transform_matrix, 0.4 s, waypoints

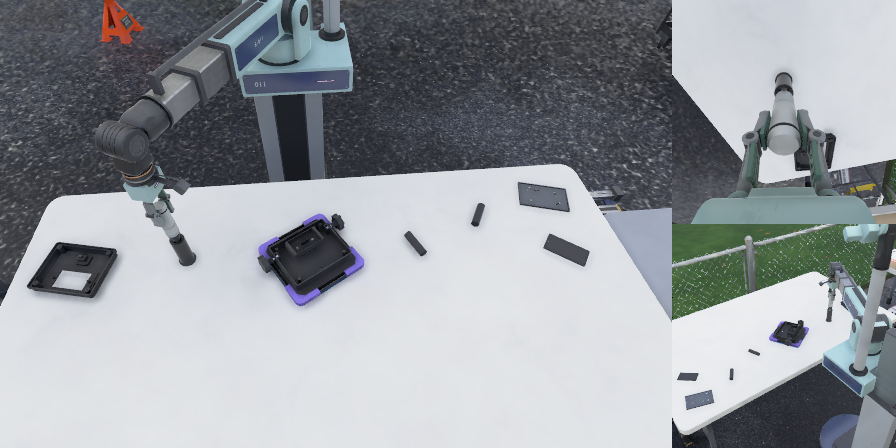R 620 -295 201, 1 1 -100, 96 -28 0, 34. Base. Camera 1258 71 949, -61 5 -79, 9 100 0
matrix: 0.282 0.959 0.005 0.620 0.959 -0.282 0.006 -0.295 0.007 0.003 -1.000 0.201; gripper: 0.034
base: 0.000 0.000 0.000

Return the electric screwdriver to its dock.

matrix: 0.282 0.959 0.005 0.620 0.959 -0.282 0.005 -0.295 0.007 0.003 -1.000 0.189; gripper: 0.056
